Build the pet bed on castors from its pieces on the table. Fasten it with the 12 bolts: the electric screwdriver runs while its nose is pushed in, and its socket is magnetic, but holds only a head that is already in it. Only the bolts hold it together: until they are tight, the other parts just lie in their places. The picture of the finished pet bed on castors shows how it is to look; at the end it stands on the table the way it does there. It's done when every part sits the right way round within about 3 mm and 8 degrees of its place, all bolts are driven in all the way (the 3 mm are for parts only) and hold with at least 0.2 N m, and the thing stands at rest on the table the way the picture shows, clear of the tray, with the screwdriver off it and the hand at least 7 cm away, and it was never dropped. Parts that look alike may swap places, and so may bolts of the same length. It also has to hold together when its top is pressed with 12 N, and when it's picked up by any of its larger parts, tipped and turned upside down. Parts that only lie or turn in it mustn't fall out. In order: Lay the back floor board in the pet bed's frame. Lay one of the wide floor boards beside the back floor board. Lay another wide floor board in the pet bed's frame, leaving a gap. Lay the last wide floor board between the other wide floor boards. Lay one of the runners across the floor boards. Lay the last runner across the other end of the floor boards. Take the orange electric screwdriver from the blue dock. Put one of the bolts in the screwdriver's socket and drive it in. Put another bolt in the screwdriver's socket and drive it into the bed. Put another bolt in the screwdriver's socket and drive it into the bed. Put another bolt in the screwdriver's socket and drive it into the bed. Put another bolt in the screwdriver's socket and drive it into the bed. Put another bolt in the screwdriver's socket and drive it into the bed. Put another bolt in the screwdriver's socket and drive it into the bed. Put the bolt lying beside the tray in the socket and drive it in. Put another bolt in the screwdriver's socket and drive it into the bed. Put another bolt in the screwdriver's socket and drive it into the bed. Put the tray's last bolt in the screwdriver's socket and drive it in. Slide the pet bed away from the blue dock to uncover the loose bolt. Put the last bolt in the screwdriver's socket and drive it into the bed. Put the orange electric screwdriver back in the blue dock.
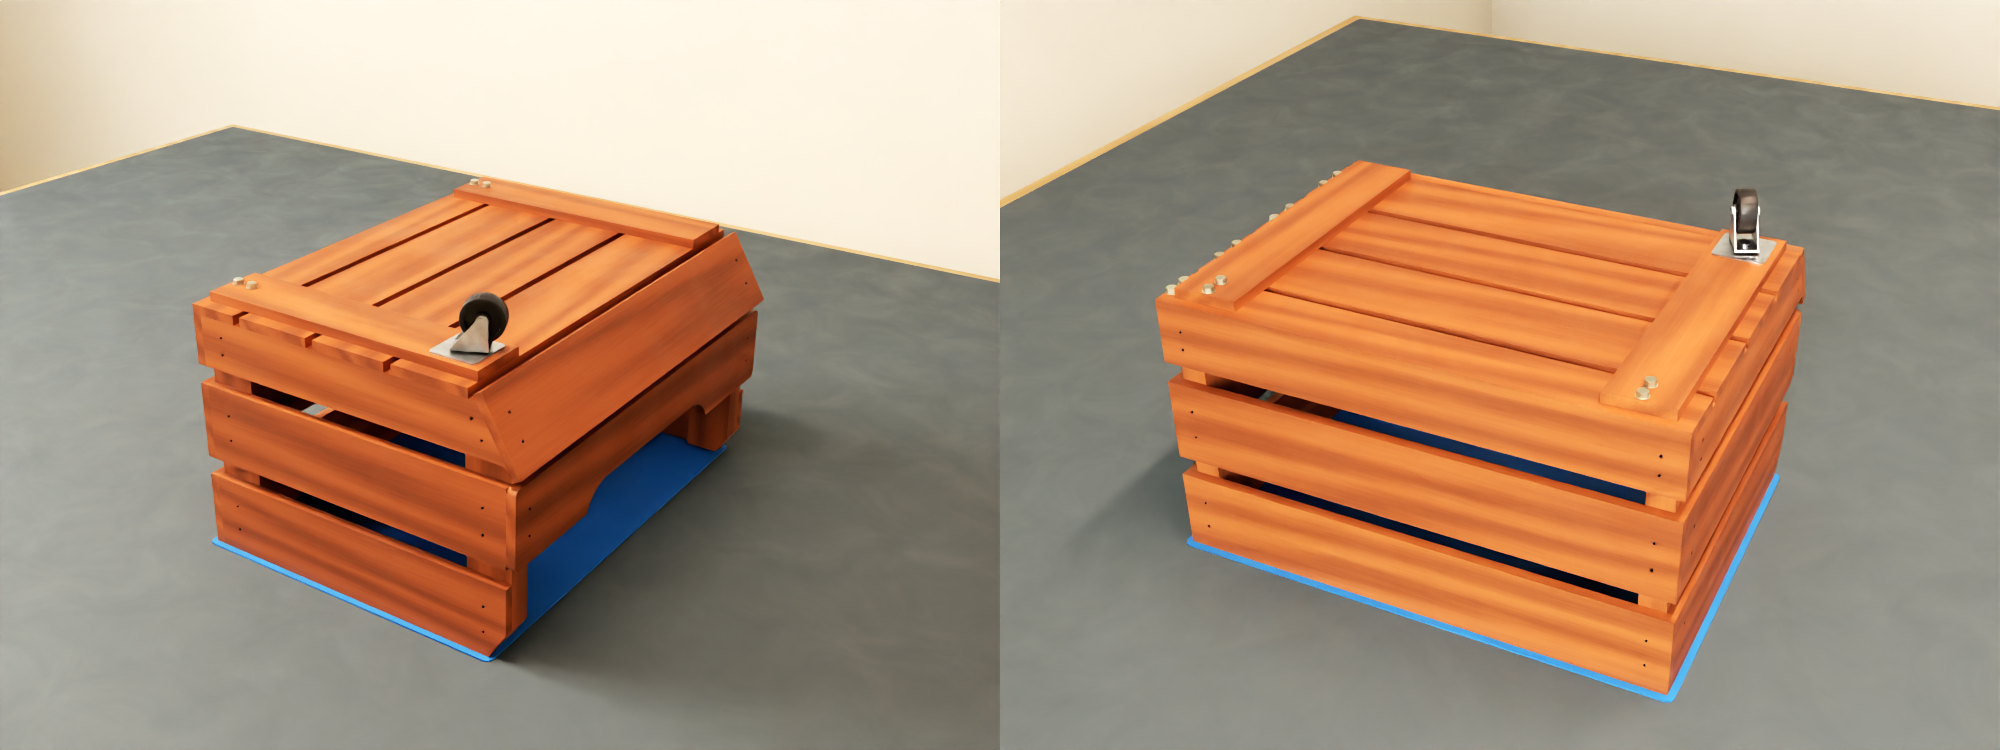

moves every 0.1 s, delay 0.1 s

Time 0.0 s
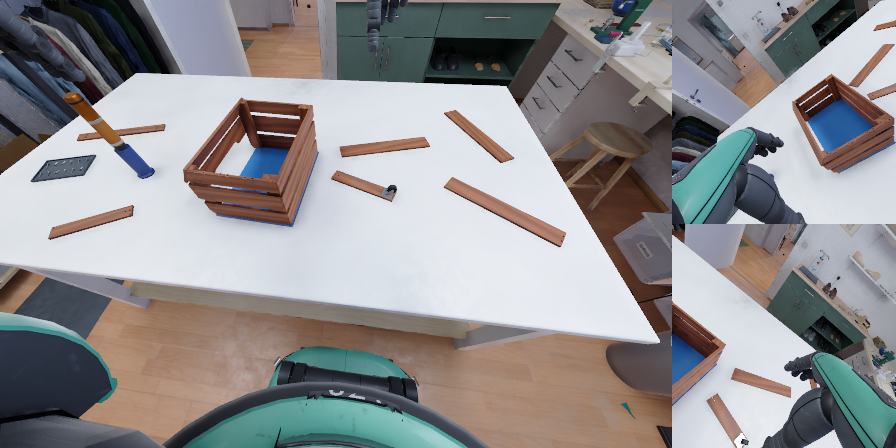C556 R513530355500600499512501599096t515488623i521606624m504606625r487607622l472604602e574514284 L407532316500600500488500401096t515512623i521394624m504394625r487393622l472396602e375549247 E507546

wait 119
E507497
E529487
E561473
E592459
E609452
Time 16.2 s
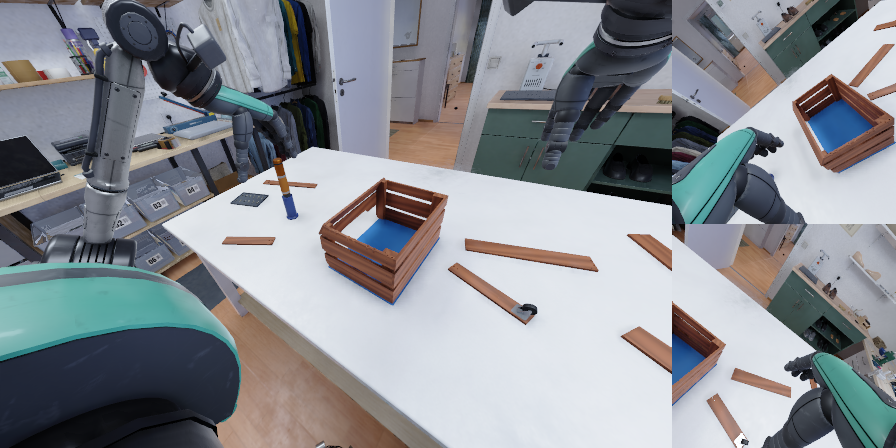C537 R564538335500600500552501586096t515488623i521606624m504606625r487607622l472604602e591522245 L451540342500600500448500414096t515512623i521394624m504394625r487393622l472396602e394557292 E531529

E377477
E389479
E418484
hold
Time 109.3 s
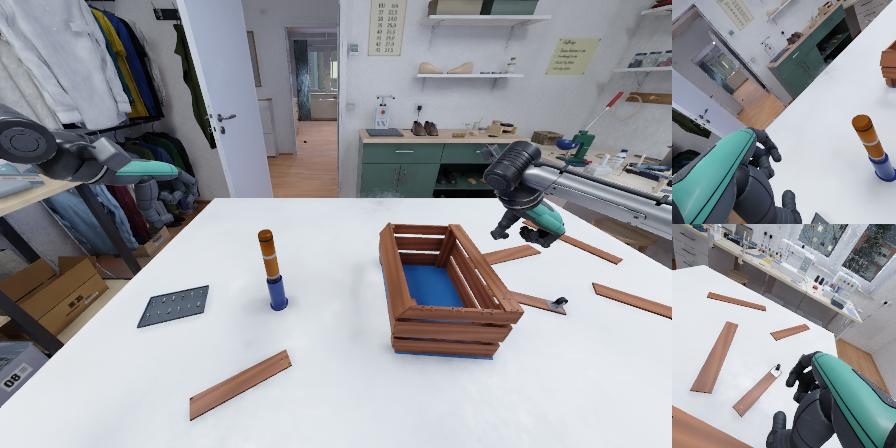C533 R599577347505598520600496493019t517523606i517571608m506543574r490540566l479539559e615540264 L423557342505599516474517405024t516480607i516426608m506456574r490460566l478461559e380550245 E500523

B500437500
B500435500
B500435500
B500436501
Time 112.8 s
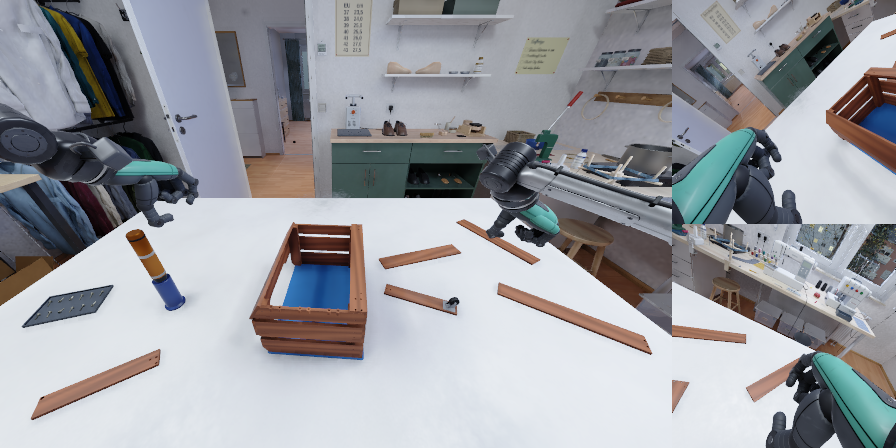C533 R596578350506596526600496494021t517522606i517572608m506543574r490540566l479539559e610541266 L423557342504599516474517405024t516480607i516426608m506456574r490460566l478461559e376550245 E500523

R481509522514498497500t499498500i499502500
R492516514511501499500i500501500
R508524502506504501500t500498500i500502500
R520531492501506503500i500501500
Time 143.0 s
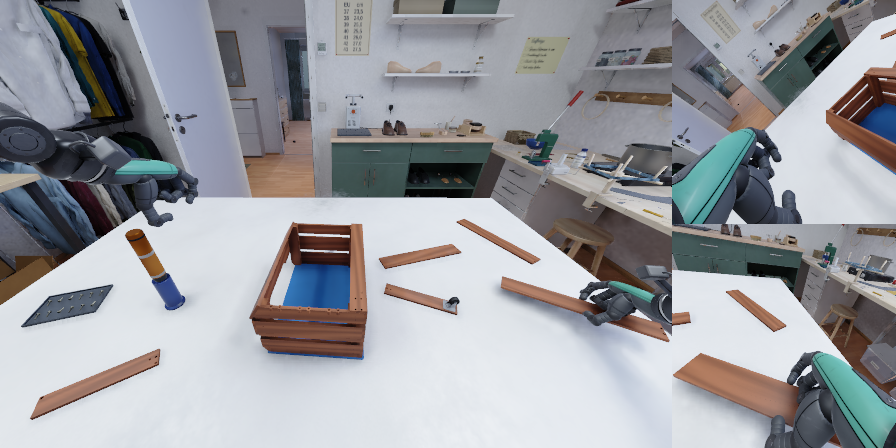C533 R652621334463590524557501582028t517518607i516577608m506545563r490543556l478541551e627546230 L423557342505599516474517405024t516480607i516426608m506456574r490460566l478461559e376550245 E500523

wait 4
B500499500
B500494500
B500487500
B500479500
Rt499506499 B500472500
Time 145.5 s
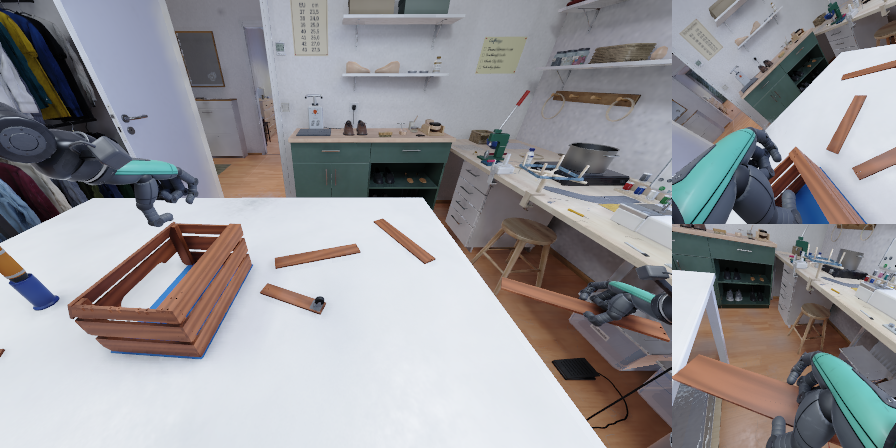C533 R652622334463590524557501582028t516518607i516576608m506545563r490543556l478541551e626546230 L423557342504599516474517405024t516480607i516426608m506456574r490460566l478461559e376550245 E500523

B500473500
B500481500
B500489500
hold
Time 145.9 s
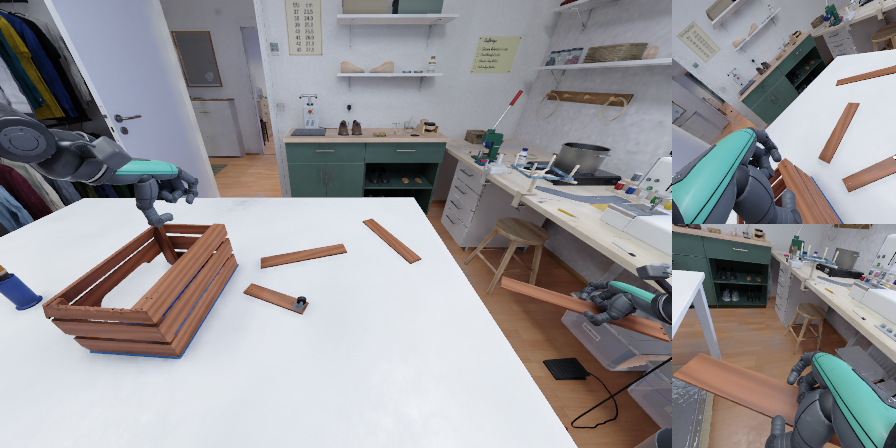C533 R652622334463590524557501582028t517518607i516577608m506545563r490543556l478541551e626546230 L423557342504599516474517405024t516480607i516426608m506456574r490460566l478461559e376550245 E500523

hold
Rt499506499
hold
hold
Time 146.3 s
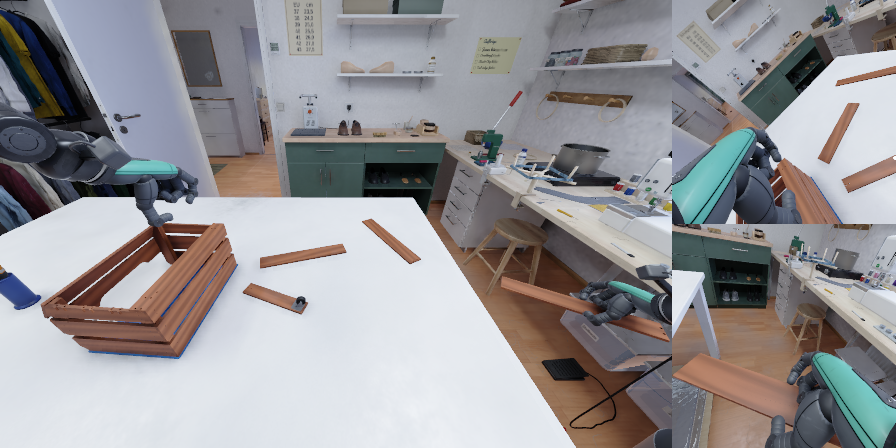C533 R652621335463590524557501582028t516518607i516576608m506545563r490543556l478541551e627546230 L423557342505599516474517405024t516480607i516426608m506456574r490460566l478461559e377550245 E500523

hold
hold
Rt501506498
hold
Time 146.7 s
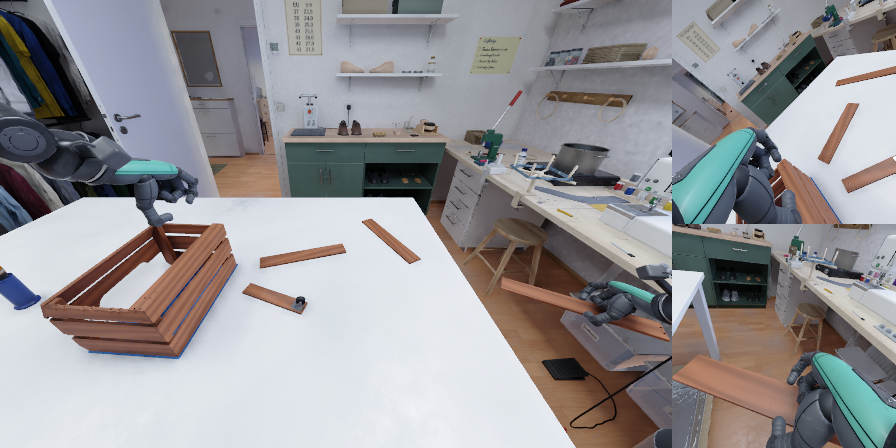C533 R652621334463590524557501582028t516518607i516576608m506545563r490543556l478541551e627546230 L423557342505599516474517405024t516480607i516426608m506456574r490460566l478461559e376550245 E500523

hold
hold
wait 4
Rt499506499
hold
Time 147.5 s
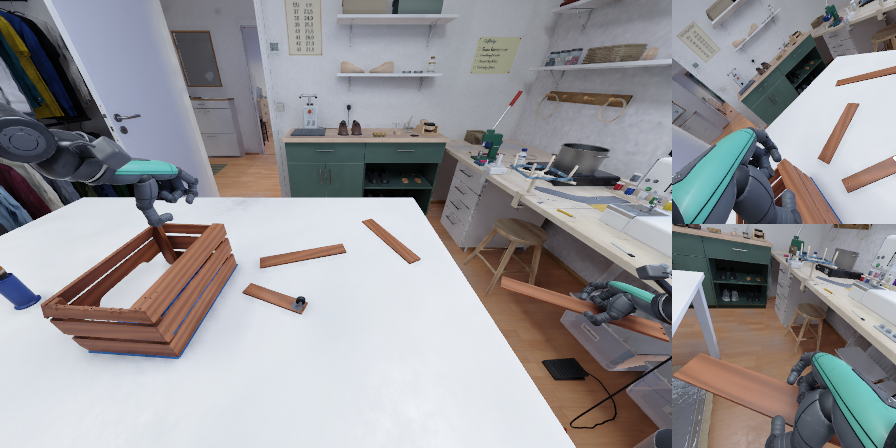C533 R652621334463590524557501582028t517518607i516577608m506545563r490543556l478541551e627546230 L423557342505599516474517405024t516480607i516426608m506456574r490460566l478461559e376550245 E500523

hold
hold
hold
R498499501500500501500 L502499500499500499500
R492498504500501502500 L506497501497498496500
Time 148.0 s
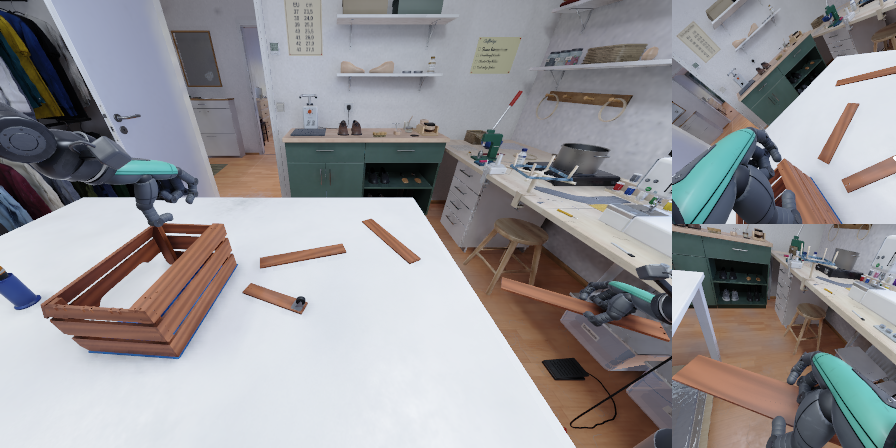C533 R652621334463590524557501582028t516518607i516576608m506545563r490543556l478541551e627546230 L423557342505599516474517405024t516480607i516426608m506456574r490460566l478461559e376551246 E500523

R483496509500503505500t501506498 L513493503494496492500
R472494515500505508500 L522489506489494486500
R464493520500506510500 L530487507486493482500t500501500i500499500
R460492523500506512500 L533486508484492480500
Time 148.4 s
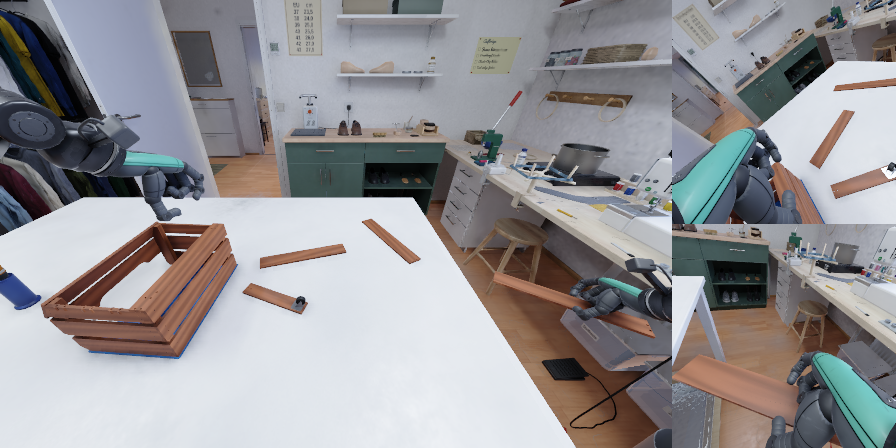C533 R643619339457586527561506579028t517518607i516577608m506545563r490543556l478542551e626546232 L430554344519598505483509402024t516480607i516426608m506456574r490460566l478461559e382552256 E500523

R459491523500506512500 L533486508484492480500
R459491523499507512500 L533486508484492479500
R457493522499507513500 L533488507483492479500t500501500i500499500
R457493521500507513500 L534493507483491479500
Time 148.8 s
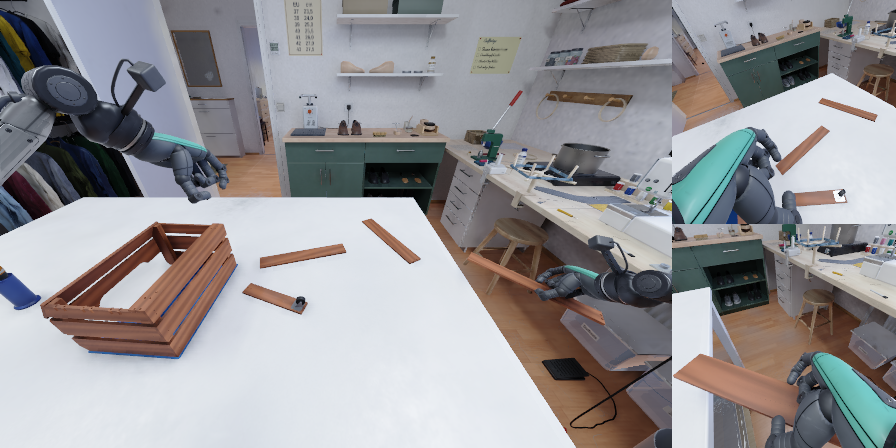C533 R626616349446578530566517573028t517518607i516577608m506545563r490543556l478541551e625547237 L445548346547587487494489401025t516481607i516425608m506456574r490460566l478461559e391553268 E500523

R456493517500507513500 L535500507484491479500
R454492513500507513500 L534509506484491479500
R453492509500508514500e498497508 L534514506484491478500t500501500i500499500
R451491507500508514500 L535518506483491478500e511519503
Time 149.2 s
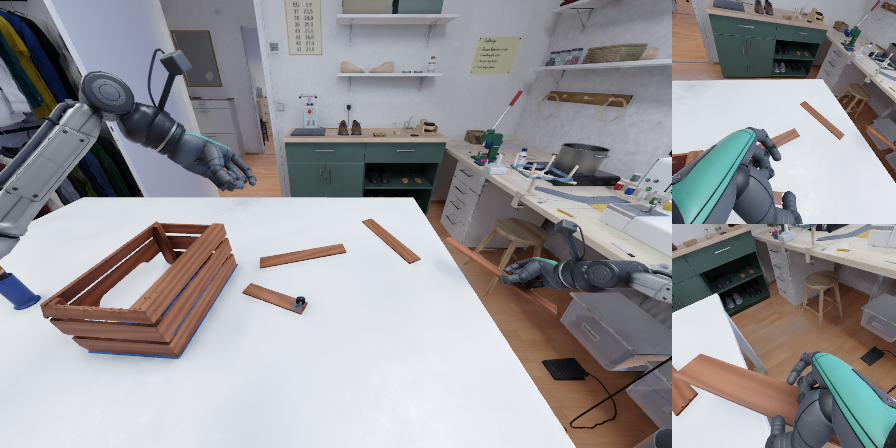C533 R606613356435567536569530566028t517518607i516577608m506545563r490543556l478542551e624547241 L461548349573564476499466406027t516482607i516424608m506456574r490460566l478461559e397558272 E500523

R452491506500508514500 L535518506483491479500
R452492506499508514500 L536518505484491479500
R452493505499508515500 L536519505484491479500t500501500i500499500
R452492506500508515500t499505499 L536518505484491478500
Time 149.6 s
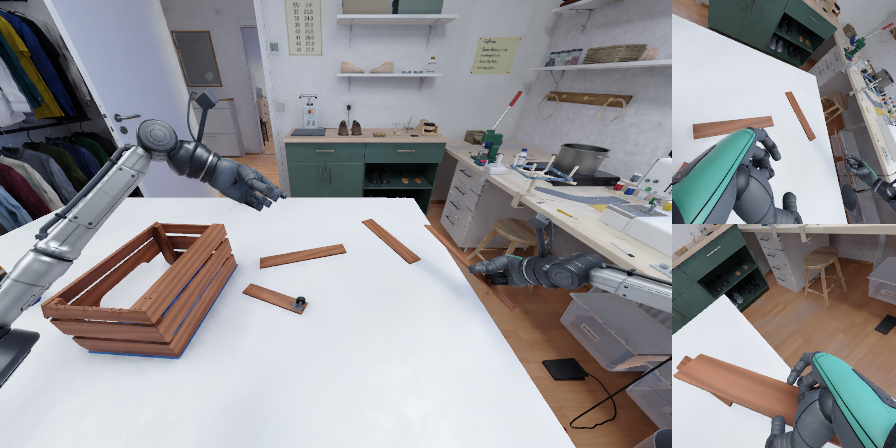C533 R586609359428554544569544558028t517518607i516577608m506545563r490543556l478542551e622547245 L477555351591532475497444417028t517483607i516423608m506456574r490460566l478461559e403568273 E500523

R451492505500507514500 L536519505484492478500
R452492502500507514500 L536523504484492479500
R453493496499508514500 L535528503484492480500t499501500
R453492491499508514500 L534534502485492481500
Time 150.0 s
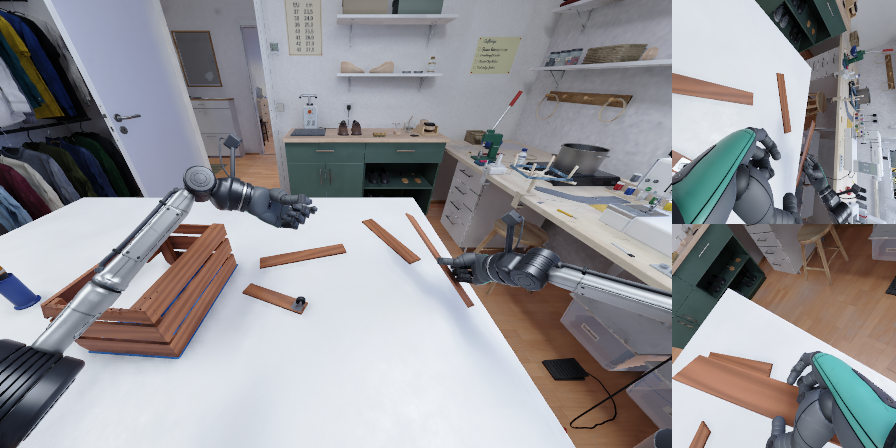C533 R566606361424539552564558550028t516518607i516576608m506545563r490543556l478542551e620550249 L492562353598497482486429431029t517483607i516423608m506456574r490460566l478461559e411580271 E500523

R453491488500508514500 L533539503485492481500i499499500
R453492487500507514500 L532542503485492482500
R454493487500507513500e491528504 L531541503486492483500t500501501
R458493489500506512500e487544499 L529537503488493484500i500499500
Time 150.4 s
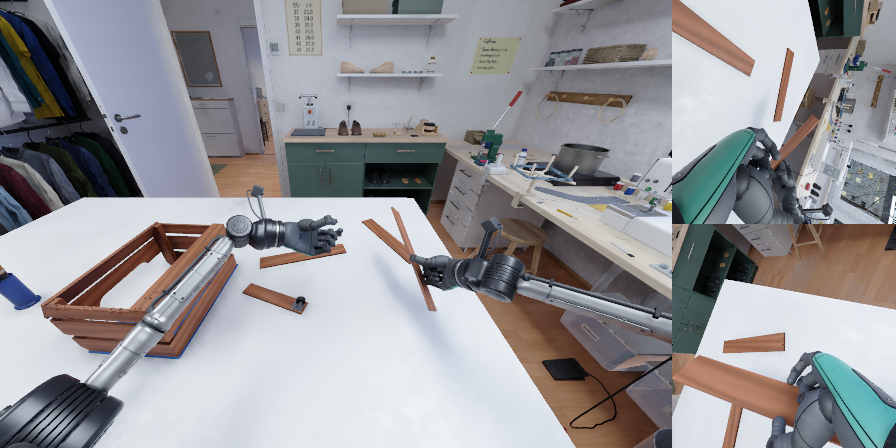C533 R546602356424524560557570543028t516518607i516576608m506545563r490543556l478541551e617557252 L506578355595469497472421446030t516484607i516422608m506456574r490460566l478461559e422592265 E500523

R464495490500506510500e482553495 L527535502488493485500t500501501i500499501
R473495492500505508500e482546494 L528535502488493485500
R480496494500504507500e484534495 L530536502487493484500
R489498497 L526530502489494487500
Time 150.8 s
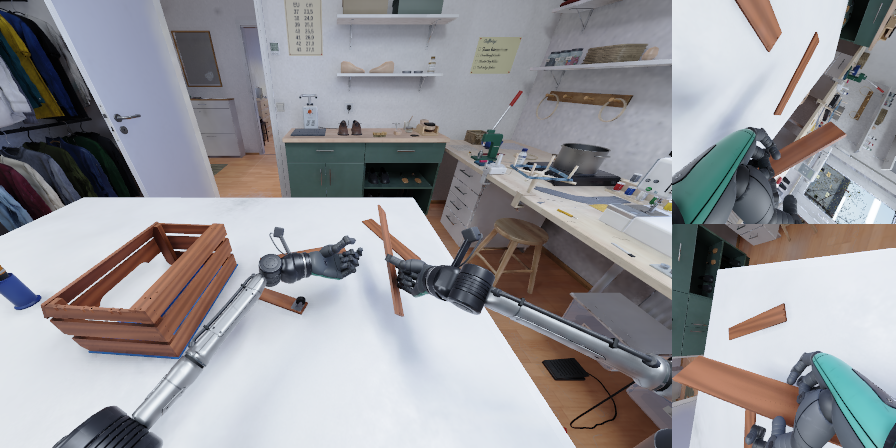C533 R532599353426515566550577539028t516518607i516576608m506545563r490543556l478541551e611576250 L518592357585449513459420456032t516485608i516421609m506456574r490460566l478461559e436600260 E500523

Rt501506499 L518520501493496491500
R499499499 L509510501496498496500
L503504500498499498500
hold
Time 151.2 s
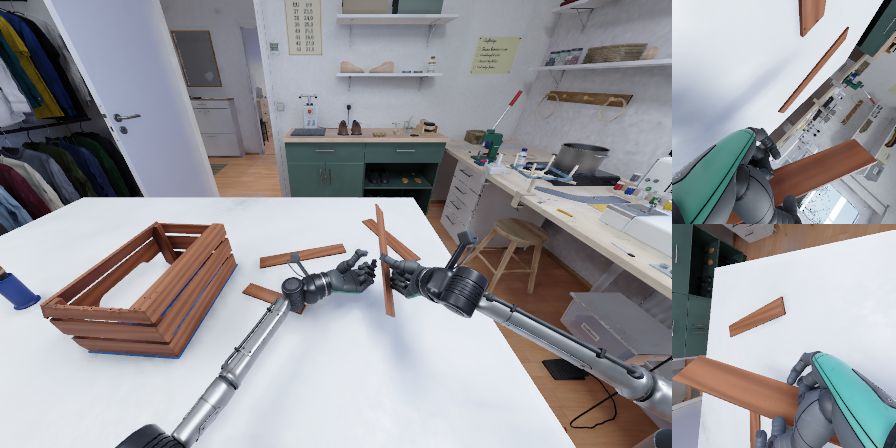C533 R530599352427513567549578538028t516518607i516576608m506545563r490543556l478541551e610577250 L524599358578441522451421462032t516485608i516421609m506456574r490460566l478461559e443602258 E500523

hold
hold
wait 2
Rt500506498
hold
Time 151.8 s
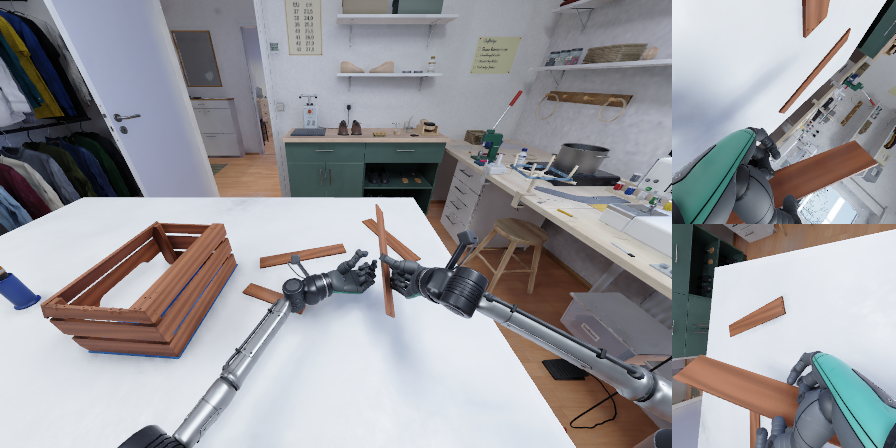C533 R530599352427513567549578538028t517518607i516576608m506545563r490543556l478541551e610577250 L524599358577441523451422462032t516485608i516421609m506456574r490460566l478461559e443602258 E500523

hold
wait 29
L501499499
L504499499
L507497498
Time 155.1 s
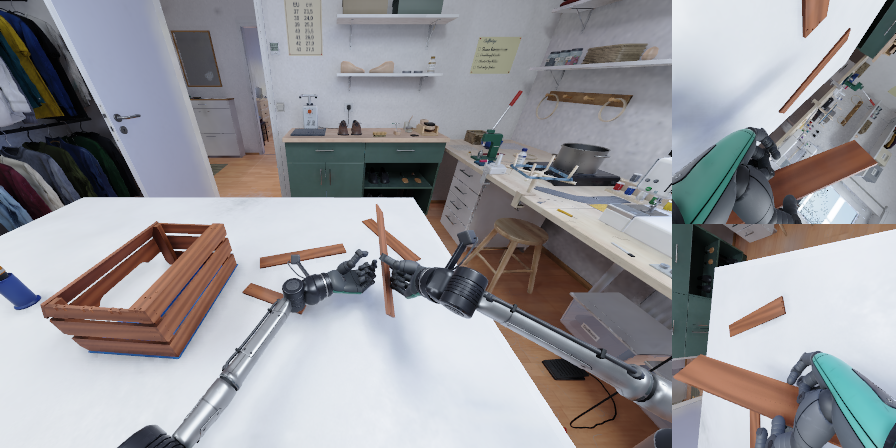C533 R530599352427513567549578538028t517518607i516576608m506545563r490543556l478541551e610577250 L524599358577441523451422462032t516485608i516421609m506456574r490460566l478461559e443602258 E500523

L511495497499500500500
L512495497
L511496497499500500500
L509496497
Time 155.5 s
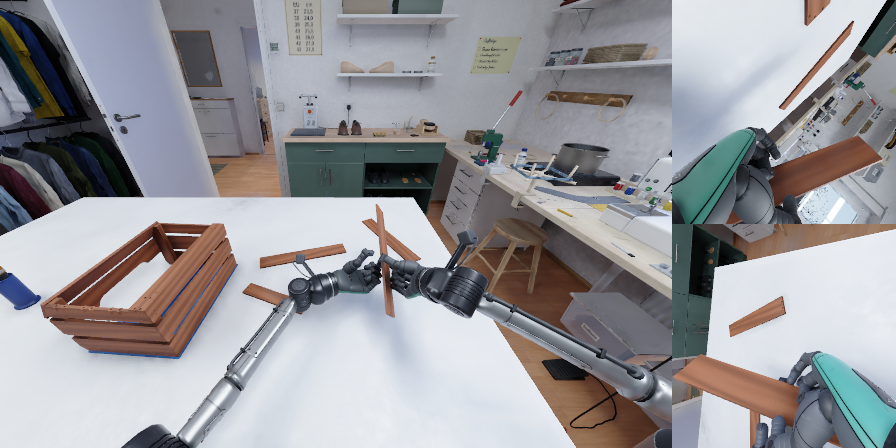C533 R530599352427513567549578538028t517518607i516576608m506545563r490543556l478542551e610577250 L528598357577441523451421463032t516485608i516421609m506456574r490460566l478461559e444602258 E500523

L507496498
L505497499
L503498499
L502499499
